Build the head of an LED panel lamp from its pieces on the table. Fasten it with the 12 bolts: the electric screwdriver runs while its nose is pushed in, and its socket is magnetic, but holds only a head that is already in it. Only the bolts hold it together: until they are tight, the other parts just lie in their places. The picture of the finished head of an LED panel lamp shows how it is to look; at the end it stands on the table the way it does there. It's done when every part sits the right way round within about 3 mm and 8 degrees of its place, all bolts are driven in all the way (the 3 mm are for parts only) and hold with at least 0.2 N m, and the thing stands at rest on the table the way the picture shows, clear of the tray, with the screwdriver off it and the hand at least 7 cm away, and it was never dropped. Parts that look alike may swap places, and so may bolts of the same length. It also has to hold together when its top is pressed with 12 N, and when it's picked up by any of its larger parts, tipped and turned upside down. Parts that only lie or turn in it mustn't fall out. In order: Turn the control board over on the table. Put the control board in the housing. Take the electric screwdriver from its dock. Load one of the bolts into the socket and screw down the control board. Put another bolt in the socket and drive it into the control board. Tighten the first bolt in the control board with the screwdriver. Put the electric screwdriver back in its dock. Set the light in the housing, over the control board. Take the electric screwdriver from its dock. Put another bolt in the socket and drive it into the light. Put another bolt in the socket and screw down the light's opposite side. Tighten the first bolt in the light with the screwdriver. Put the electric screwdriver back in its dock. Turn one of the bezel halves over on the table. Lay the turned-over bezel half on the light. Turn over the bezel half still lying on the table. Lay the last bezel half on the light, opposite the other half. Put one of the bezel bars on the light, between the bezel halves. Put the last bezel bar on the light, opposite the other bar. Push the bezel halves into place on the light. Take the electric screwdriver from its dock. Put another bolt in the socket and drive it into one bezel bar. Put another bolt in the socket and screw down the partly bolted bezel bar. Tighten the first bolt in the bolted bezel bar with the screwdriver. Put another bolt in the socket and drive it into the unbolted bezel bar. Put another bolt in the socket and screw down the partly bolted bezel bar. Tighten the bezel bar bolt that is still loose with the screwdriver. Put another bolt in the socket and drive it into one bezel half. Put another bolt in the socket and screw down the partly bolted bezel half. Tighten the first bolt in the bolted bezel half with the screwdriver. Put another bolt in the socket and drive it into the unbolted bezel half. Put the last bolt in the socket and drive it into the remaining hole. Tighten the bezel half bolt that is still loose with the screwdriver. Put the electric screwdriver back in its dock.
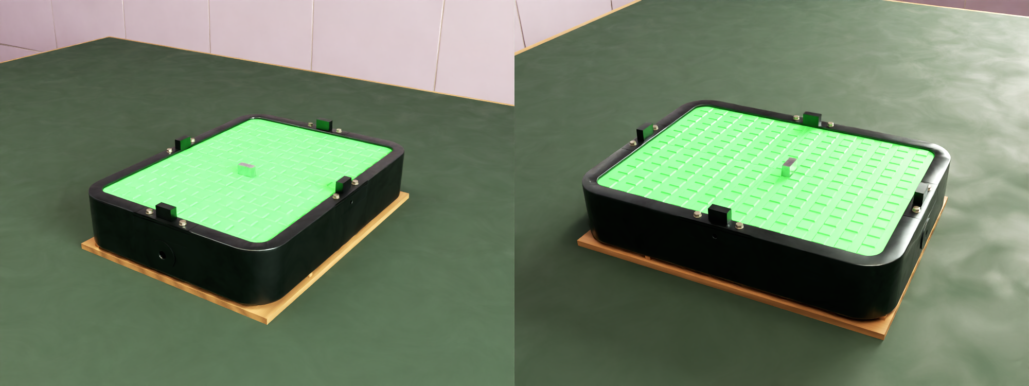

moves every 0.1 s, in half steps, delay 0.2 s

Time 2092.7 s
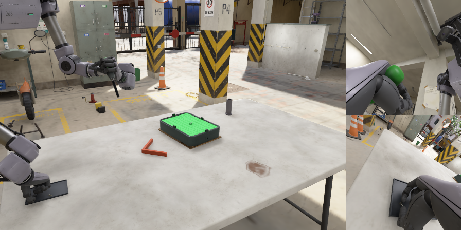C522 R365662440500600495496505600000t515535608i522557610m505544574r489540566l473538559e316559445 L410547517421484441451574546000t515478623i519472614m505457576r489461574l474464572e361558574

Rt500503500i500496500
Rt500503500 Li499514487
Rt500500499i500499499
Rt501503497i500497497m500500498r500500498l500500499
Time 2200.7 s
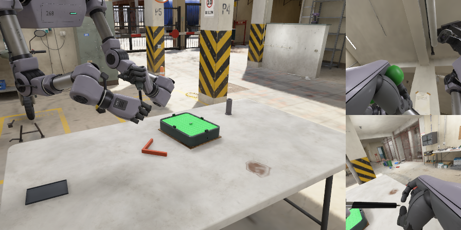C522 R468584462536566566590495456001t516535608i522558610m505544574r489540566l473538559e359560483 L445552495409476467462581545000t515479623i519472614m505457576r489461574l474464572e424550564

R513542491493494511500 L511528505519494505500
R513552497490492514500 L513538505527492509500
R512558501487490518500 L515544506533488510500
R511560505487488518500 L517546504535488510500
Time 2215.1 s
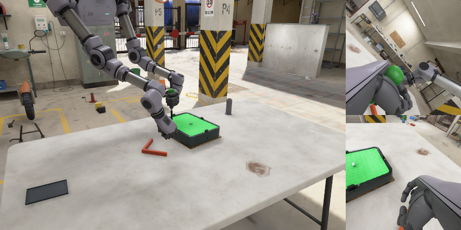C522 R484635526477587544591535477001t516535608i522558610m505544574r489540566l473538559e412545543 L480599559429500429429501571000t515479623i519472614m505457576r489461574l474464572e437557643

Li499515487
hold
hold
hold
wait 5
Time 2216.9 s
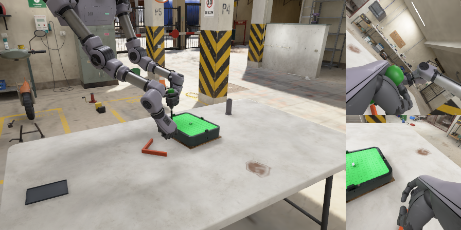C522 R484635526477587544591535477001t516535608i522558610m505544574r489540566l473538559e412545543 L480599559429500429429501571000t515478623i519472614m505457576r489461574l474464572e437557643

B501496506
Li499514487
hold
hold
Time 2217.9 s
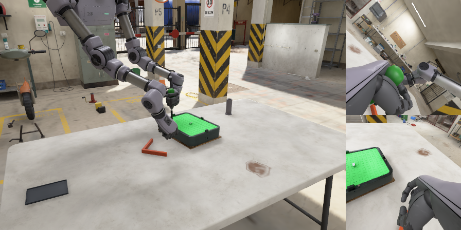C522 R485635526477587544591535478001t516535608i522558610m505544574r489540566l473538559e413545543 L480599559430500428428501570000t515478623i519472614m505457576r489461574l474464572e437557643

hold
hold
hold
hold
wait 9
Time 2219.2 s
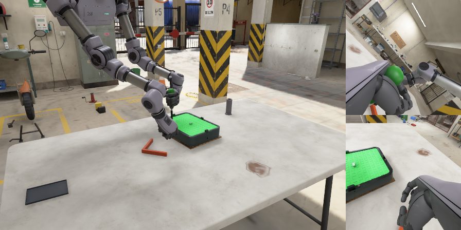C522 R485635526477587544591535478001t516535608i522558610m505544574r489540566l473538559e413545543 L480599559430500428428501570000t515479623i519472614m505457576r489461574l474464572e437557643

Li499514487
hold
hold
Li499515487
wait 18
Li499514487
hold
hold
R500502500 L500502500i499515487
R500508500e500508500 L500506500e500508500
R500510500e500512500 L500510500e500512500
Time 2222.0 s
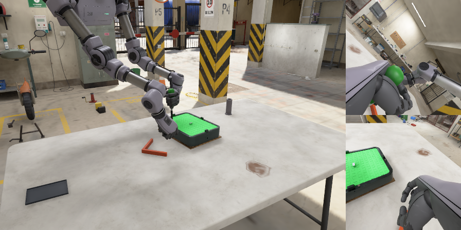C522 R485635526477587544591535478001t516535608i522558610m505544574r489540566l473538559e413545543 L480599559430500428428501570000t515479623i519472614m505457576r489461574l474464572e437557643

R500510500e498512501 L500508500
L500504500
hold
hold
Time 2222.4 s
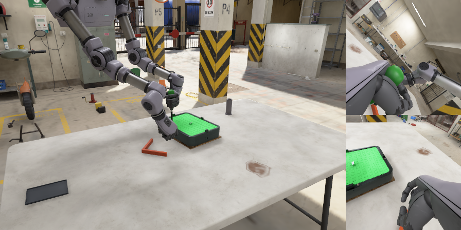C522 R485637526477587543591535478001t516535608i522558610m505544574r489540566l473538559e412547543 L480601559430500428428501570000t515478623i519472614m505457576r489461574l474464572e437559643

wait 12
Li499514487
hold
hold
L502500500i499515487
R500504500e500506500 L502504500e500504500
R500506500 L500506500
R500506500e500508500 L500506500e498508500
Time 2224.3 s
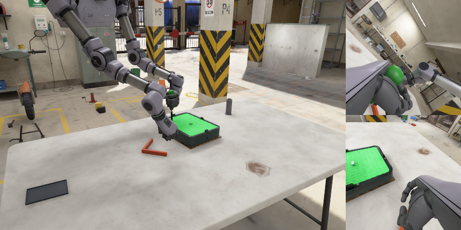C522 R485637526477587543591535478001t516535608i522558610m505544574r489540566l473538559e413547543 L480601559430500428428501570000t515478623i519472614m505457576r489461574l474464572e437559643

hold
hold
hold
hold
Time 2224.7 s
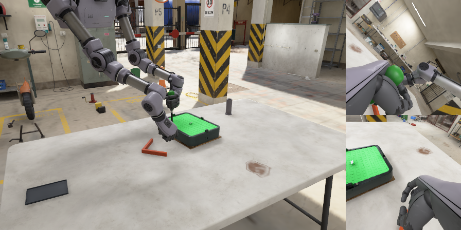C522 R485638526477587543591535478001t516535608i522558610m505544574r489540566l473538559e412548543 L480602559430500428429501570000t515478623i519472614m505457576r489461574l474464572e437560643

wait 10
Li499514487
hold
R500496500 L500496500
R500494500e500494500 L502494500i499515487e502494500
L502494500
hold
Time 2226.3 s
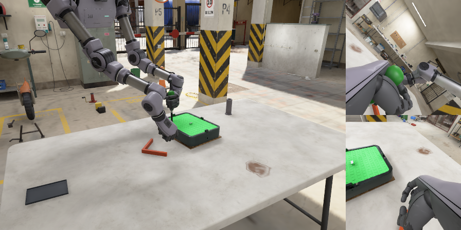C522 R485638526477587543591535478001t516535608i522558610m505544574r489540566l473538559e412548543 L480602559430501428428501570000t515479623i519472614m505457576r489461574l474464572e436559643

R500500500 Li499515487
hold
hold
hold
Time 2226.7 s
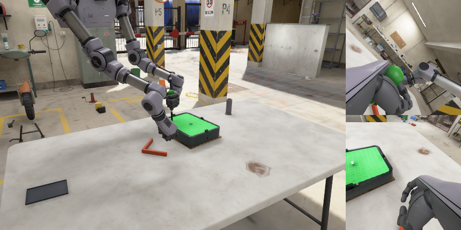C522 R485638526477587543591535478001t516535608i522558610m505544574r489540566l473538559e412547543 L480601559430500428428501570000t515478623i519472615m505457576r489461574l474464572e437559643

hold
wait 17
B500501499
B500503497
B500504496
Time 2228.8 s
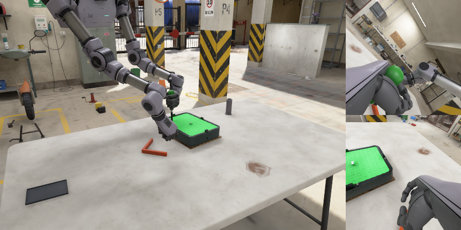C522 R485638526477587544591535478001t516535608i522558610m505544574r489540566l473538559e412547543 L480601559430500428428501570000t515479623i519472614m505457576r489461574l474464572e437559643

hold
hold
hold
hold
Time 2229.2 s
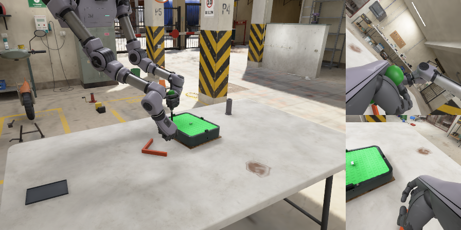C522 R485638526477587544591535477001t516535608i522558610m505544574r489540566l473538559e412547543 L480601559430500429429501570000t515479623i519472614m505457576r489461574l474464572e437559643

hold
hold
hold
hold
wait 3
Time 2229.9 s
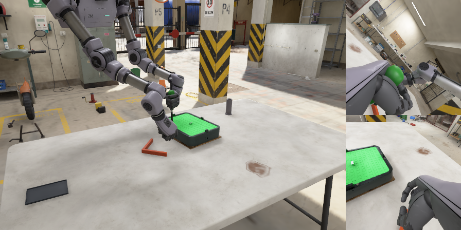C522 R485638526477587544591535477001t516535608i522558610m505544574r489540566l473538559e412547543 L480601559430500429429501570000t515479623i519472614m505457576r489461574l474464572e437559643

hold
hold
hold
hold
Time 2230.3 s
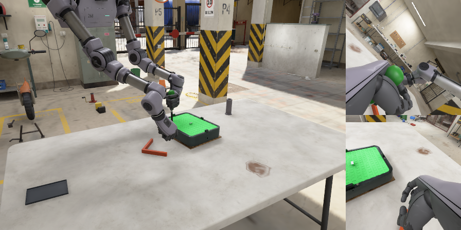C522 R485638526477587544591535477001t516535608i522558610m505544574r489540566l473538559e412547543 L480601559430500429429501570000t515479623i519472614m505457576r489461574l474464572e437559643

hold
hold
hold
hold
hold
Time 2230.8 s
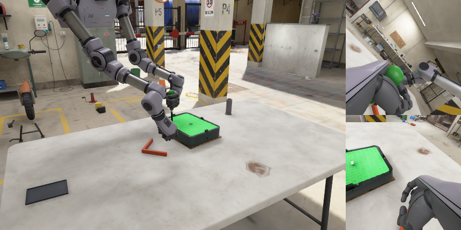C522 R485638526477587544591535477001t516535608i522558610m505544574r489540566l473538559e412547543 L480601559430500429429501570000t515479623i519472614m505457576r489461574l474464572e437559643

hold
hold
hold
hold
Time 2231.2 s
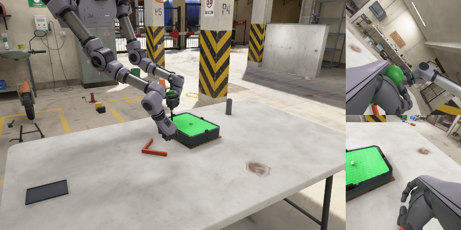C522 R485638526477587544591535477001t516535608i522558610m505544574r489540566l473538559e412547543 L480601559430500429429501570000t515479623i519472614m505457576r489461574l474464572e437559643

hold
hold
hold
hold
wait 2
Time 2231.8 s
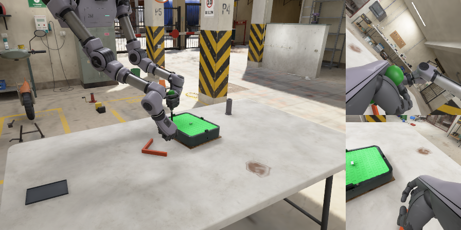C522 R485638526477587544591535477001t516535608i522558610m505544574r489540566l473538559e412547543 L480601559430500429429501570000t515479623i519472614m505457576r489461574l474464572e437559643

hold
R500502500 L500502500
R500506500e500506500 L500504500e500506500
L502504500
hold
R502500500
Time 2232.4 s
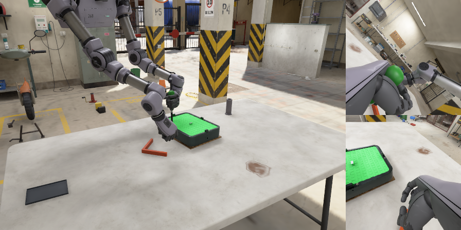C522 R485638526477587544591535477001t516535608i522558610m505544574r489540566l473538559e412548543 L480602559430500429429501570000t515479623i519472614m505457576r489461574l474464572e438560643

hold
hold
R500500500
hold
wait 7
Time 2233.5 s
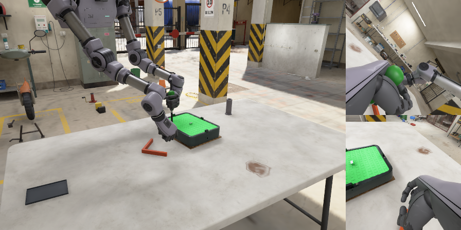C522 R485638526477587544591535477001t516535608i522558610m505544574r489540566l473538559e413548543 L480602559430500429429501570000t515479623i519472614m505457576r489461574l474464572e437559643

hold
Li499515487
hold
L500500500i499514487
R500496500 L500498500
R500494500 L502496500
L502496500i499515487
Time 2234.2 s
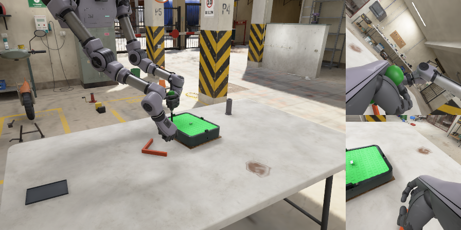C522 R485638526477587544591535477001t516535608i522558610m505544574r489540566l473538559e412548543 L480602559430500429429501570000t515479623i519472614m505457576r489461574l474464572e437560643

hold
hold
Li499515487
hold
